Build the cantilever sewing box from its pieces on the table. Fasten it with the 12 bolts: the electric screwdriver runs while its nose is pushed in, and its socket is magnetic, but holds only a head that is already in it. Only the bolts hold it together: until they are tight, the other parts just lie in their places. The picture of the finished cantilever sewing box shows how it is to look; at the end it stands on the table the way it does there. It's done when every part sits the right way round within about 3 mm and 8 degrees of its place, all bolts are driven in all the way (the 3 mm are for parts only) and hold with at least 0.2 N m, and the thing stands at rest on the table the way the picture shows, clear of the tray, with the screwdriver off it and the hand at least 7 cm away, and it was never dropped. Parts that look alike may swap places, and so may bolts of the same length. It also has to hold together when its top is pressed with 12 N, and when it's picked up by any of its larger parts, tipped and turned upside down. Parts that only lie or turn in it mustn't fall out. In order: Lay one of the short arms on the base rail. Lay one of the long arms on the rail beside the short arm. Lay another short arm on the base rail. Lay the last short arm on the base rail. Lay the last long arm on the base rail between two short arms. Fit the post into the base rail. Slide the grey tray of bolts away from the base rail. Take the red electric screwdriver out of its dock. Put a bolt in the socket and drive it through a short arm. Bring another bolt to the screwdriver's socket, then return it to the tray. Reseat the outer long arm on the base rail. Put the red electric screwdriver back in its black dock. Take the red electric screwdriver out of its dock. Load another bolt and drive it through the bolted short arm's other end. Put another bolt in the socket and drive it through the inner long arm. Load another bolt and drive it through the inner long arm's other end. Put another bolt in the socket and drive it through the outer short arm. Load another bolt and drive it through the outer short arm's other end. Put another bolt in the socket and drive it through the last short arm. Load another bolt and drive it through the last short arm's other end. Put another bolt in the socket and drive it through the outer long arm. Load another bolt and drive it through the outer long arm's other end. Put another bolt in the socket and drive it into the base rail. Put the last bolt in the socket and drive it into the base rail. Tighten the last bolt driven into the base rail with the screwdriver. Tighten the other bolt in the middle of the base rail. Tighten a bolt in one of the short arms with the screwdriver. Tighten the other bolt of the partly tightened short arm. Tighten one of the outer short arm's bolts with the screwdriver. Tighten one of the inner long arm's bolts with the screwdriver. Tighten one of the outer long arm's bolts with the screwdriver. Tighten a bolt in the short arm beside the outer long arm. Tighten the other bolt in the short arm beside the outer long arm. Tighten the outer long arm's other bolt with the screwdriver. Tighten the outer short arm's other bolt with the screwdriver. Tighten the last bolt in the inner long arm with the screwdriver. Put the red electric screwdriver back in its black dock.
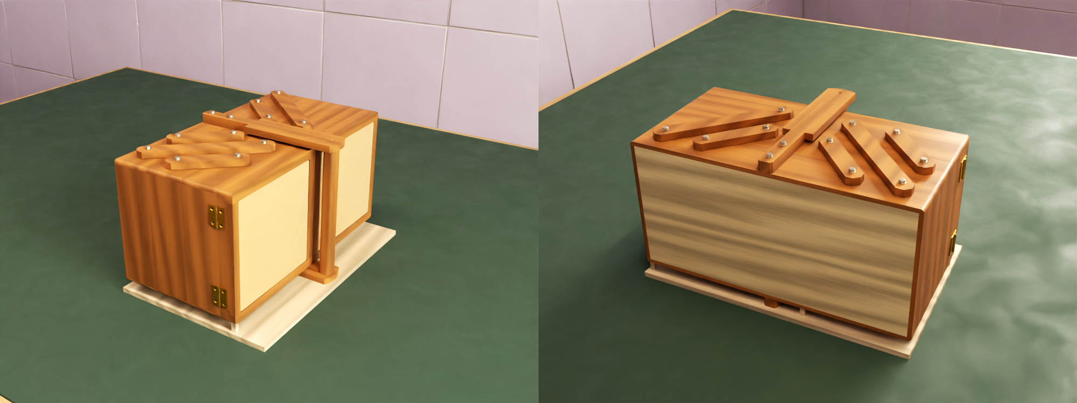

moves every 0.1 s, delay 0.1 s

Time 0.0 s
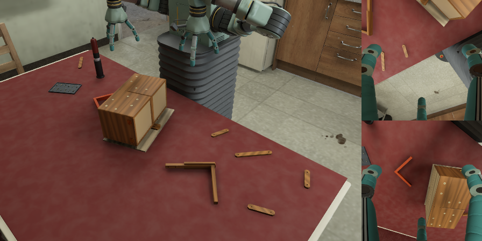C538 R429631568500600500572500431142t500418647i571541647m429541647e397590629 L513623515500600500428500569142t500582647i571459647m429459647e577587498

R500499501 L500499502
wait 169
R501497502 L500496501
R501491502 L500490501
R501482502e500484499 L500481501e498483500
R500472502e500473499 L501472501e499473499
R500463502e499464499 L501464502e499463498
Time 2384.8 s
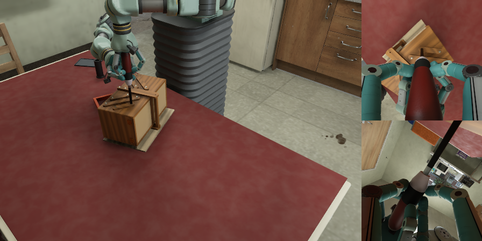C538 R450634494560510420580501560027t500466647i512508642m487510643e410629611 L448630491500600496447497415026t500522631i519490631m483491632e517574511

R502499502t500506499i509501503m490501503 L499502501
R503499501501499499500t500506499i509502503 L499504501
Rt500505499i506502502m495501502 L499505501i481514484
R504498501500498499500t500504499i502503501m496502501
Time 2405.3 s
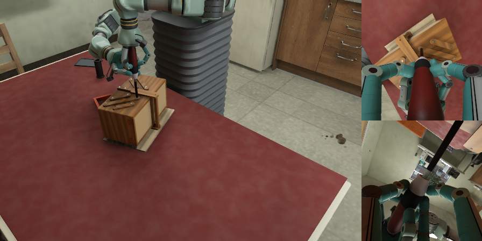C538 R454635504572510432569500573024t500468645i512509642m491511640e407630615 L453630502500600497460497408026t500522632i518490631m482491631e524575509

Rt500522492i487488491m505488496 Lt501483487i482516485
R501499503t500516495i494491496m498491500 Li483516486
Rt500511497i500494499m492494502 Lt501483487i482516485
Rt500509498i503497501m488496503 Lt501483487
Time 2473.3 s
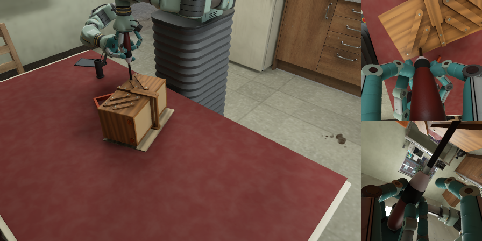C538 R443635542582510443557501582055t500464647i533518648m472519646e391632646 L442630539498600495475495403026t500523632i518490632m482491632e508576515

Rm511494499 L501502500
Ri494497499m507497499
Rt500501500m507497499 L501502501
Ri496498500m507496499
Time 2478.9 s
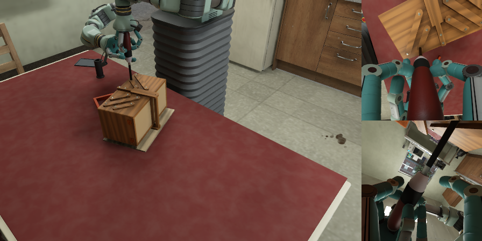C538 R443635542582510443557500582070t500457647i537521647m463521647e391632646 L442630539498600495475495403026t500523632i520490632m483492632e508575515

hold
hold
hold
Li480514483
hold
hold
hold
Lm518504488
hold
Lt500486490
hold
Li479514483
hold
Lm518503489
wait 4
R500498502
R495495505 L501497501
R488492510 L501495501i479514482
R478487516 L501491501
R471483521 L501487502
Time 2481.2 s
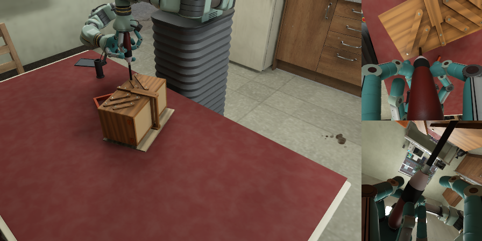C538 R442634543582510443557500582070t500457647i537521647m463521647e391632647 L442630539498600495475495403026t500523632i520490632m483491632e508575515

R469480526500499500500 L502483505500499500500i479515481
R473481530500498500500 L504482511500498500500i480514483
R482486535500496500500 L507487521500496499500
R492492537500494500500 L510490530501494500500i479513483
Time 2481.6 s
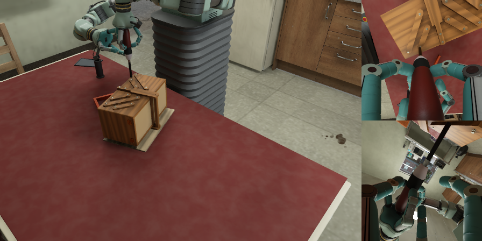C538 R433629550582510444557500582070t500457647i537521647m463521647e388628654 L442627540498600496476495403026t500523632i520490632m484491632e508573516

R500495534500493500500 L510494532501494500500i478513482
R503498528500494500500 L509496528501494500500
R504498518 L507498518
hold
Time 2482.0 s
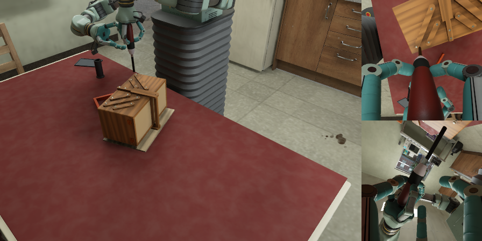C538 R431628560585510448552500586070t500457647i537521647m463521647e386626661 L444625548498600496481496402026t500523632i520490632m484491632e507572517

hold
R502499501500499500500 Lm516505490
R502499501 L502498501
Li478513481
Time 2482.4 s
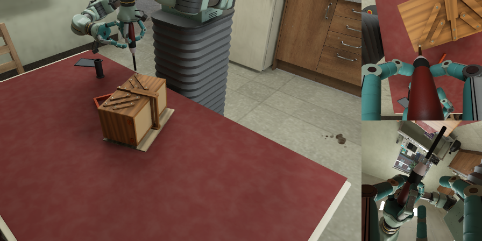C538 R432628562586510450550500586070t500457647i537521647m463521647e386626662 L445625551499600496483496402026t500523632i520490632m484491632e506573517

hold
hold
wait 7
Li477513481
hold
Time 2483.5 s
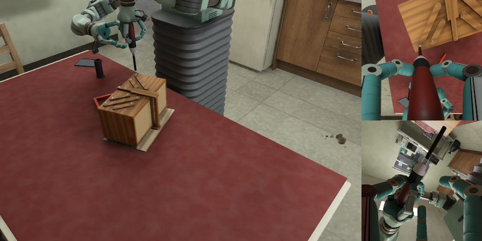C538 R432628563586510450550500587070t500457647i537521647m463521647e386626662 L445625551499600496483496402026t500523632i520490632m484491632e506573517

hold
Lm516505490
hold
hold
Li477513480
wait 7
L502498501500499500500
L502499500499488501500
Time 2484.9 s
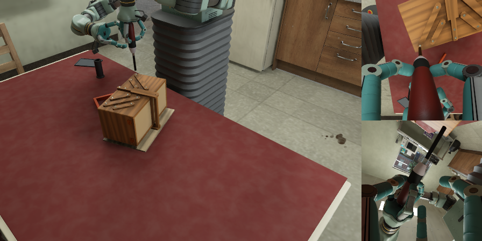C538 R432628563586510450550500587070t500457647i537521647m463521647e386626662 L445625551499600496483496402026t500523632i520490632m484491632e506573517

L502501499499475501500m515505491
L503504499499462501500
L504506498499453501500e496518498
L504507498499453501500i476513479
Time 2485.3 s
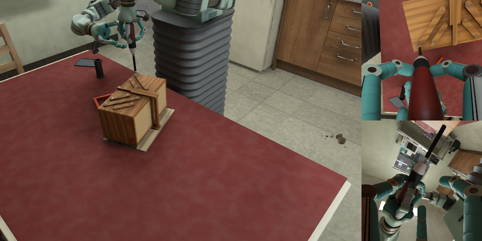C538 R432628563586510450550500587070t500457647i537521647m463521647e386626662 L445626550499600495501495400026t500523632i520490632m484491632e506574517

L504506498499459501500t501486491
L503505499
L502504500500492500500
L502502501500518500500
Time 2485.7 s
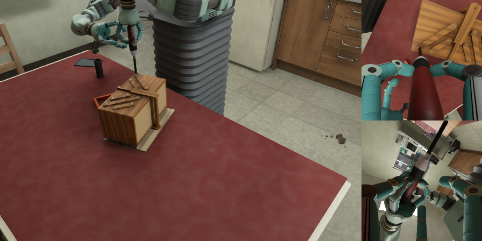C538 R432628563586510450550500587070t500457647i537521647m463521647e386626662 L446628550500600494544495410026t500522632i519489632m483491632e505579516

L502501501500541500500
L503500501500558500500i477513480
L503500501500566500500
L503500501500570500500
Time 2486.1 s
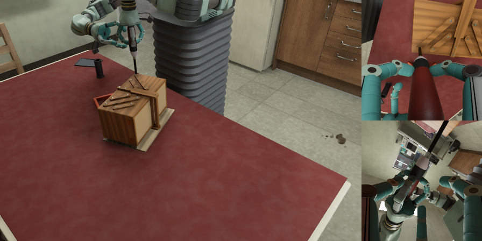C538 R432628563586510450550500587070t500457647i537521647m463521647e386626662 L446629550499600494518495402026t500522632i519489632m483491632e506578516

L504500501500570500500
L503500501500564500500
L503500501501552500500
L501500501500520500500
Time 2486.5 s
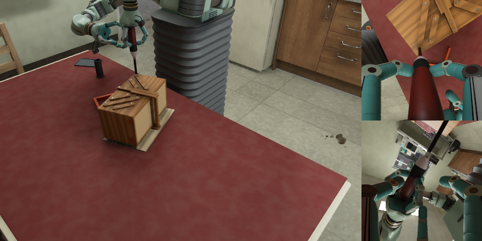C538 R432628563586510451550500587071t500457647i537521647m463526647e386626662 L446629550496600497450495414026t500522632i519489632m483491632e509574515

L501501500500484500500
L500501500500457500500
L500501500500444501500m516504491
L500501500500454500500i478513480
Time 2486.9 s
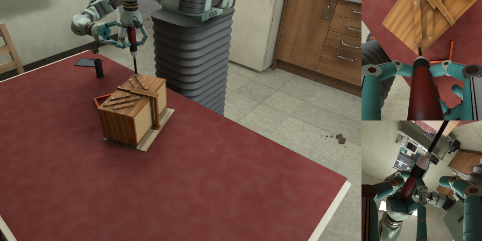C538 R432628563586510450550500587070t500457647i537521647m463522647e386626662 L446629550496600497445495417026t500522632i519489632m483491632e509573515

L500500501500469500500t501487491i478513481
Lt501487491
Lt501487491
Lt501487491
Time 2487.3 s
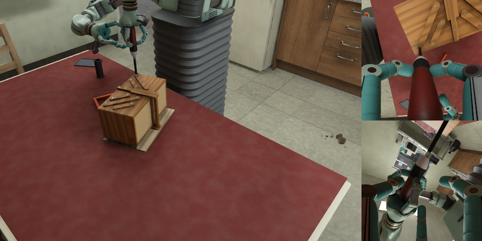C538 R432628563586510450550500587070t500457647i537521647m463521647e386626662 L446629550497600495480495402026t500522632i519489632m483491632e507575515

L501501500t501487491
Lt501487491
Lt501487491
Lt501487491
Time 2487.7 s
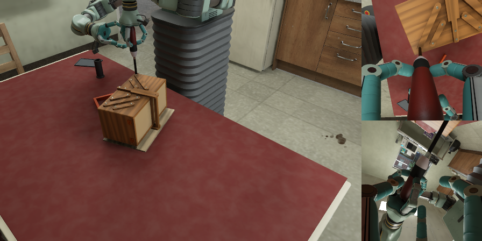C538 R432628563586510450550500587070t500457647i537521647m463521647e386626662 L446629550497600495482495402026t500522632i519489632m483491632e507575515

Lt501487491
Lt501487491
Lt501487491m515505491
Lt501487491
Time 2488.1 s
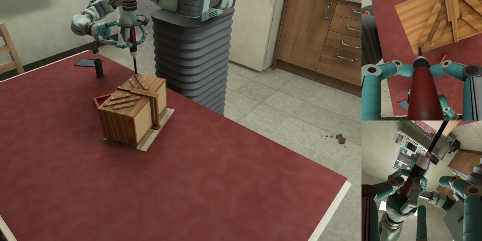C538 R432628563586510450550500587070t500457647i537521647m463521647e386626662 L446629550497600495482495402026t500522632i519489632m483491632e507575516

Lt501487491i478513480
Lt501487491m515504491
Lt501487491
Lt501487491
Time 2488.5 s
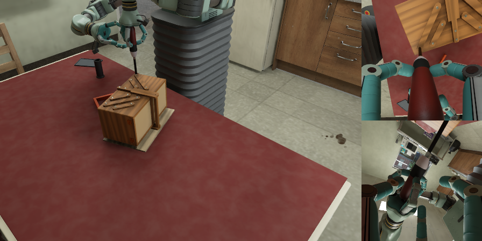C538 R432628563586510450550500587070t500457647i537521647m463521647e386626662 L446629550497600495482495402026t500522632i519489632m483491632e507575515

Lt501487491i478513481
Lt501487491
Lt501487491
Lt501487491
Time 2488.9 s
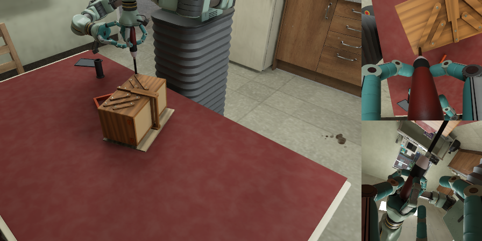C538 R432628563586510450550500587070t500457647i537521647m463521647e386626662 L446629550497600495482495402026t500522632i519489632m483491632e507575516

Lt501487491
Lt501487491
R502498499 L502498501t501487491
R503498499 L501495501t501487491
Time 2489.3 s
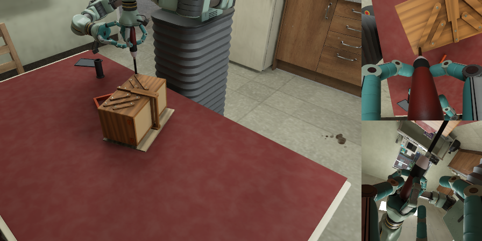C538 R432628563586510450550500587070t500457647i537521647m463521647e386626662 L446629550497600495482495402026t500522632i519489632m483491632e507575516

R504498497 L501492501t501487491
R505498497 L501490500t501487491i478513480
R505498497 L501487500500499501500t501487491
R505498498 L502486501t501487491
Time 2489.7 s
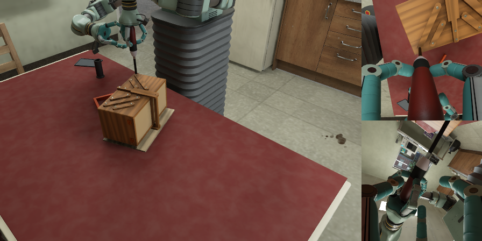C538 R432628562586510450550500587070t500457647i537521647m463521647e386626661 L446628550498600495482495402026t500522632i519489632m483491632e507574516

R503498499 L501488502500498501500t501487491
R501498501 L501491502501498500500t501487491
R500498501500499501500 L500494502501498500500t501487491
R499498501 L499496502t501487491
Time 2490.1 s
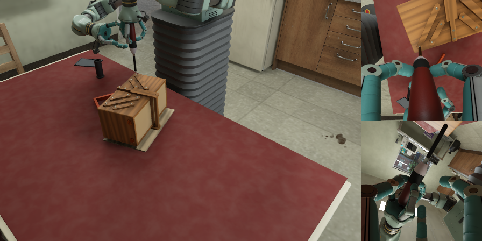C538 R433627561586510450550500587070t500457647i537521647m463521647e386626661 L446625550497600495484495401026t500522632i519489632m483491632e507573516

Lt501487491
R501499501 L500498501500499500500t501487491
Lt501487491
Lt501487491
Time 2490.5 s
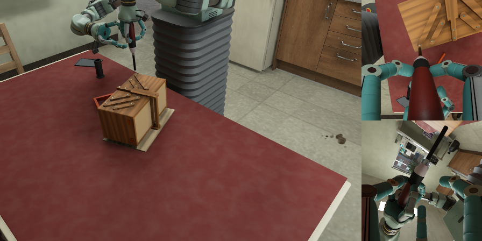C538 R432627561587511451549500587070t500457647i537521647m463521647e386625661 L445625551497600496485496401026t500522632i519489632m483491632e507572516

Lt501487491
Lt501487491
Lt501487491
Lt501487491
Lt501487491
Lt501487491
Lt501487491
Lt501487491
Lt501487491
Lt501487491
Lt501487491
Lt501487491
Li478514479
hold
Li478514480
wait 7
Lm515503492
hold
L502498501500499500500
L502499500500490500500
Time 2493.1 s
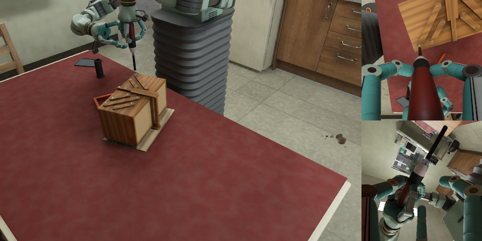C538 R432627562587511451549500587070t500457647i537521647m463521647e386625661 L445625551497600496485496401026t500522632i519489632m483491632e506573516

L503501500500477500500e497511500
L503504499499463500500
L504506498499453500500
L504506498499453500500
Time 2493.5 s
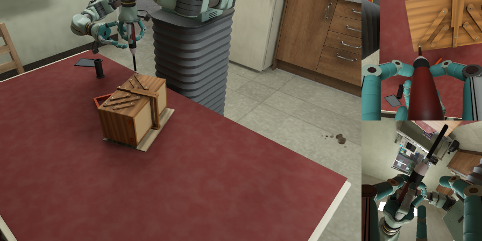C538 R432628562587511451549500587070t500457647i537521647m463521647e386626661 L446626550498600495508495400026t500522632i519489632m483491632e506575516

L503505498499458500500
L503505499
L502504500500490500500
L502503501500515500500
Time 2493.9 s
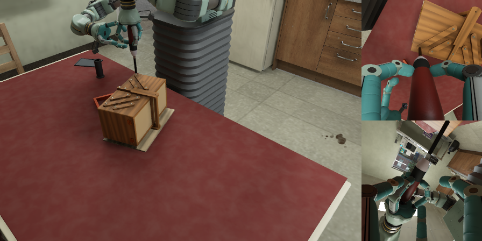C538 R432627562587511451549500587070t500457647i537521647m463521647e386626661 L446628550501600494547495412026t500522632i519489632m483491632e505578516

L502501501500539500500
L503500501500556500500
L503500501500566500500t501487492
L503500501500569500500t501487492
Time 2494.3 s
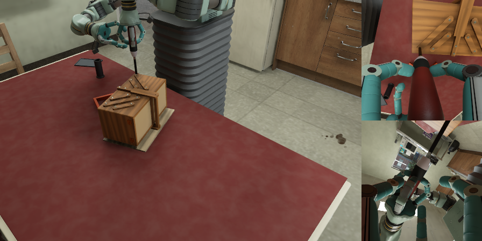C538 R432627562587511451549501587070t500457647i537521647m463521647e386626661 L446629550499600494513495401026t500522632i519489632m483491632e506578516

L503499501500570500500
L503500500501564500500i478514479
L503500500501555500500
Rm501495499 L502500501500524500500t501487491
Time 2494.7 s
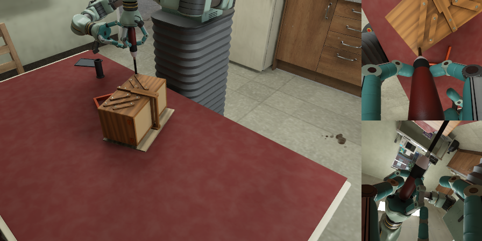C538 R433627562587511451549501587073t500457647i537521647m461529647e386626661 L446629550496600497447495415026t500522632i519489632m483491632e509574515

Rm504493499 L501500502500489501500
Rm501497500 L501500501500459500500t501487492i478514480
Rm500499500 L500498501500445500500t501487492
L500499501500452500500i478513480
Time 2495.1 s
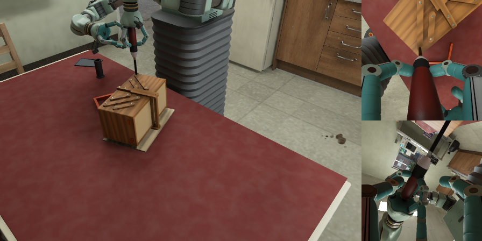C538 R432627562586511451549500587067t500457647i537521647m465518645e386626661 L447629550496600497451495413026t500522632i520490632m484490632e509574515

Rm496506502 L500499501500467500500
Rm492509503
Lt501487491
Rm499501500 Lt501487491i477513479
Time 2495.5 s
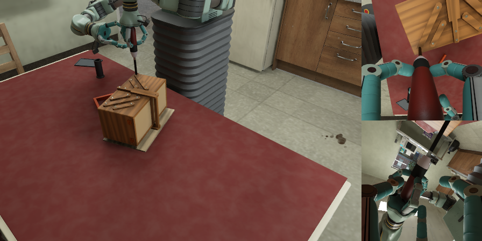C538 R432627562587511451549500587070t500457647i537521647m463522647e386626661 L446629550497600496484495401026t500522632i520490632m484490632e508576515

Rm500499500
Lm515504491
hold
L501499501500500500500
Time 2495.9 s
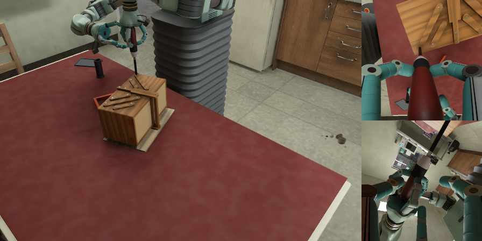C538 R432627562587511451549500587070t500457647i537521647m462522647e386626661 L446629550497600495485495401026t500522632i520489632m484490632e507575515

hold
hold
L502499500
Lm515505491
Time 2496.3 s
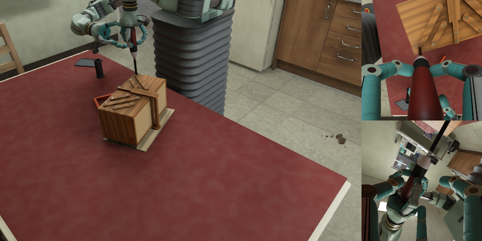C538 R432627562587511451549500587070t500457647i537521647m462522647e386626661 L446629550497600495485495401026t500522632i520490632m484490632e507575516

Lt501487492
hold
hold
hold
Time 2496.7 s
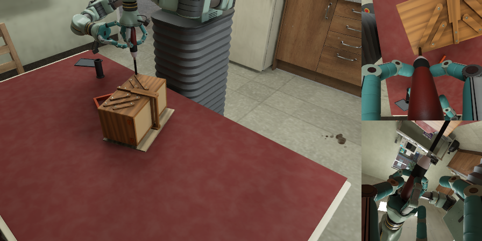C538 R432627562587511451549500587070t500457647i537521647m462522647e386626661 L446629550497600495485495401026t500522632i519489632m484490632e507575515

hold
hold
hold
hold
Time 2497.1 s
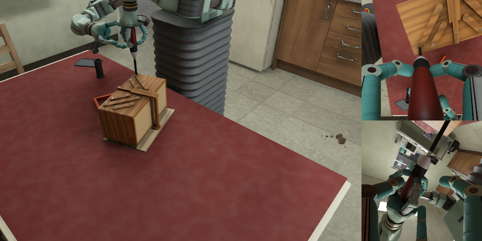C538 R432627562587511451549500587070t500457647i537521647m462522647e386626661 L446629550497600495485495401026t500522632i519489632m484490632e507575515

hold
hold
hold
hold
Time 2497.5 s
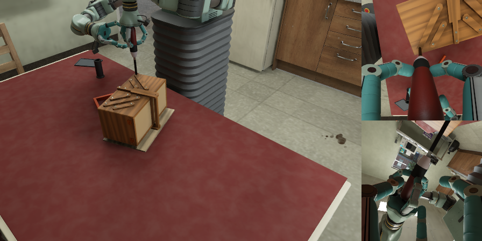C538 R432627562587511451549500587070t500457647i537521647m462522647e386626661 L446629550497600495485495401026t500522632i519489632m484490632e507575515

hold
hold
R505500498
R511502495
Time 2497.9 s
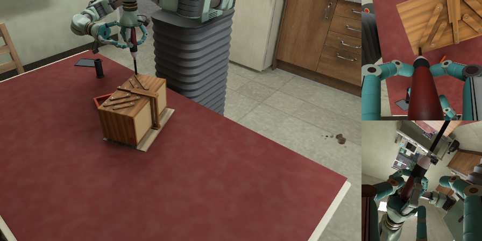C538 R432627562587511451549500587070t500457647i537521647m462522647e386626661 L446629550497600495485495401026t500522632i519489632m484490632e507575515

R519506491 L501500501
R526510487 L502502501
R531513484 L502504501
R534515483500500499500t500501500i499499500m501500500 L502505501
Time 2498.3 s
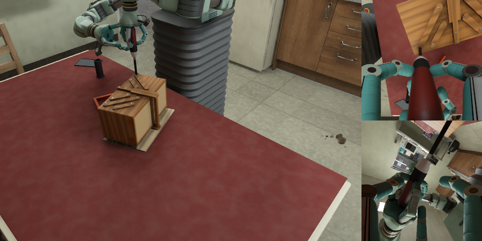C538 R437629559587511451549501587070t500457647i537521647m462522647e386627659 L446630550497600495485495401026t500522632i519489632m484490632e507575515

R533514485t500503499i495497499m504498499
R528511488t500513497i483491495m517491496 L501504500t501487492
R520507491t500523494i472484489m528484490 Lt501487492m515505491
Rt500524493i472484488m529483488 Lt501487492
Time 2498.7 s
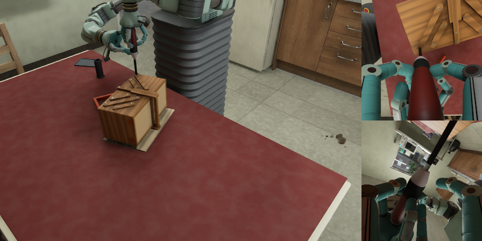C538 R446634554587510451549500587051t500465645i527516645m471517645e389632653 L446630550497600495485495401026t500522632i519489632m483490632e507576515

R508502498500500500500t500493502i512507504m489506503 Lt501487492i478513480
Rt500493503i519509507m483507506 Lt501487492
R507500501t500498503i517507507m485505506 Lt501487492
Ri504501502m491502504 Lt501487492i478513481
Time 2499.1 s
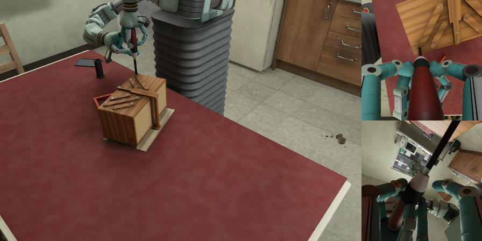C538 R447635553586510451549500587051t500463646i528517646m476517645e390633652 L446630550497600495485495401026t500522632i520490632m484490632e508576515

R502497500t500505501i498499500m493499503 L501503501t501487492
Rt500503500i499499500 Lt501487492
Rt500502499i495497500m500495501 Lt501487492
Rm502495501 Lt501487492
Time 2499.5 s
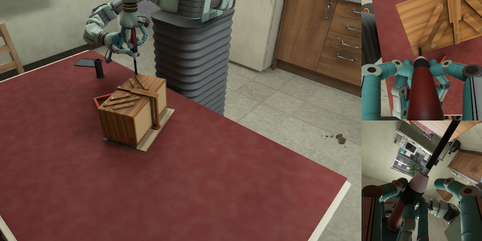C538 R447635553586510451549500587051t500464648i529517647m475518646e390633652 L447630550497600495485495401026t500522632i520490632m484490632e508576515

Ri495497500m502495500 Lt501487492i478512481m514506491
Ri495497500m502495500 Lt501487492
Rt500510497i491495496m506492496 Lt501487492
Rt500520493i481489490m517486490 Lt501487492
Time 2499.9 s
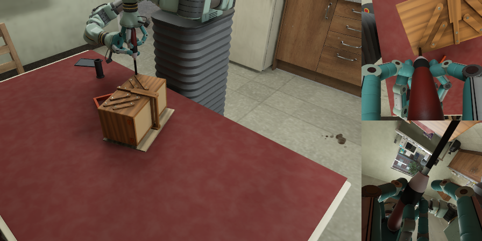C538 R448635553587510451549500587043t500463647i523513647m480516646e390633652 L447630550497600495485495401026t500522632i519489632m483490632e507576515

Rt500529488i472484481m526481482 Lt501487492
Rt500529487i476486483m523483483 Lt501487492m515506491
Rt500531487i482486488m519485487 Lt501487492i477514479
Ri484486489m513486490 L502503500t501487492
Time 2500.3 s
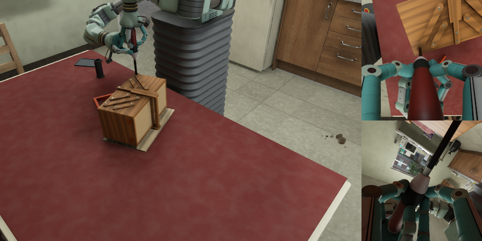C538 R448635553586510451549500587023t500467646i510509640m493510640e390633652 L446630550497600495485495401026t500522631i518489631m482491632e507576515

Ri485485489m512485491 Lt501487492
R501498502t500529487i485484488 L501503500t501487492i478514480
R501498501m512484490 Lt501487492
Ri485483487 Lt501487492
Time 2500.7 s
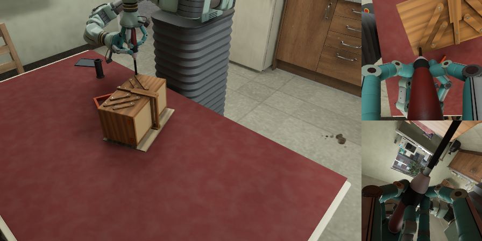C538 R448635553586510451549500587023t500468646i510509641m493510641e390633652 L447631550497600495485495401026t500522631i519489631m483490632e507576515

Rt500530487 Lt501487492
Ri486482488 L501503500t501487492
R501499501m511483490 Lt501487492
Rm510483490 L501504500t501487492
